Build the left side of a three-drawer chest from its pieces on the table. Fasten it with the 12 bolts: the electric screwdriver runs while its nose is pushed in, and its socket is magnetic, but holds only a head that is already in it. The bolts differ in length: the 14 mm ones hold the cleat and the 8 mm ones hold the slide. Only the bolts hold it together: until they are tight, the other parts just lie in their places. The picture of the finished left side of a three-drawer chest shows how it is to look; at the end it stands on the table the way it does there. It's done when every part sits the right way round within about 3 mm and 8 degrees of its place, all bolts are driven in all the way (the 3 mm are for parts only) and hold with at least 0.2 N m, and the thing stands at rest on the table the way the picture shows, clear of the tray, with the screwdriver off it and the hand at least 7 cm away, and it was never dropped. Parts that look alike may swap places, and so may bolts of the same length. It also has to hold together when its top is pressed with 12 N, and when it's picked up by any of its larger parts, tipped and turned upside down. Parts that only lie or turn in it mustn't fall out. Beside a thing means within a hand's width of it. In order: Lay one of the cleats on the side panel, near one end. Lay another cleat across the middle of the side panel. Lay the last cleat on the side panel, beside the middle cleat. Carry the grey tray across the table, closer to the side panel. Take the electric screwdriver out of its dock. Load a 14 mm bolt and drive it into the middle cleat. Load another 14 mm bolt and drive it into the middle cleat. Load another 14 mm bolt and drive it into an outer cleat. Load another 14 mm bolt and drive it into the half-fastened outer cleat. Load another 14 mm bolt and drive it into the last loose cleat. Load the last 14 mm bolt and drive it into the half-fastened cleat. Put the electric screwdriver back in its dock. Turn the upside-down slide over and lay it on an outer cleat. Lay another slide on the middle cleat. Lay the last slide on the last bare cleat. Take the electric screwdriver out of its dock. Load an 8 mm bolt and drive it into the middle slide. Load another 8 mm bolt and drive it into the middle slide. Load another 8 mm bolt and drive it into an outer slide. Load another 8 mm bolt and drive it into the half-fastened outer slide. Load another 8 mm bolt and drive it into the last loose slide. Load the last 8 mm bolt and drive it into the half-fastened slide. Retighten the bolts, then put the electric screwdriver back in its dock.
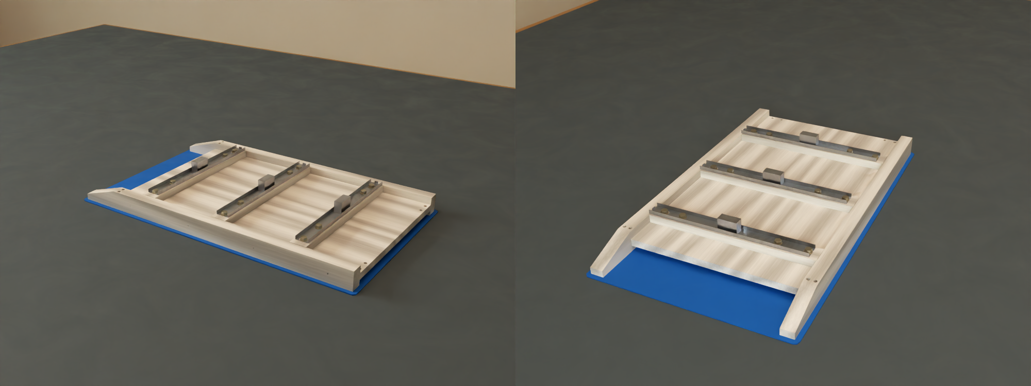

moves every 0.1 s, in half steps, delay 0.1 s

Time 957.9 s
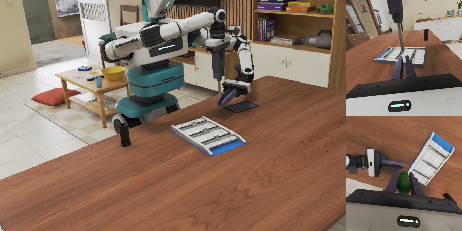C524 R545632650499600499441498419034e477577619 L544665652442524422420500560011e586624774

hold
hold
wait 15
R493500496 L503498505
R485504490 L507494511500500500503
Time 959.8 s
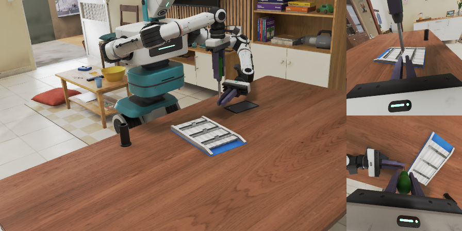C524 R545632650499600499441498419034e477577619 L544665652442524422420500560011e586624774

R470508480 L492496504503500497500e499500507
R452512470 L468502489508500494497
R434516461e439504452 L445506473512500492500
R419518457 L429506460512500489493e520488441
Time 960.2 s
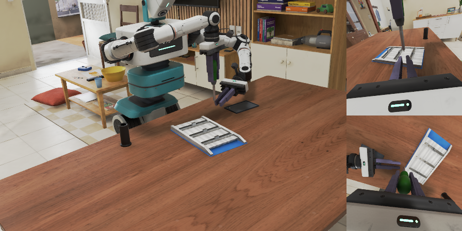C524 R537635645500600498441499419034e470578613 L540665651443528423420500560014e586624774

R419518459 L429506457512500489500
R428518461 L437506461513498490500e526458415
R436516465 L443506466512498492495
R441514467 L446502471508500494500
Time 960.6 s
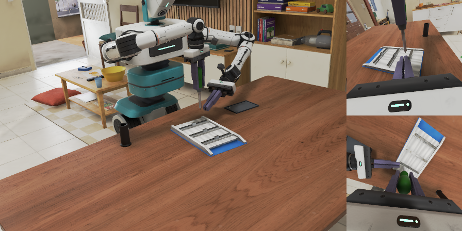C524 R520639636500600499441499419034e454580602 L525666642446539426420501559000e591618759

R446512468 L454502477508502494500
R449512471 L464506481509500495500
R455520473 L475518480508498494500
R465528476 L478528477
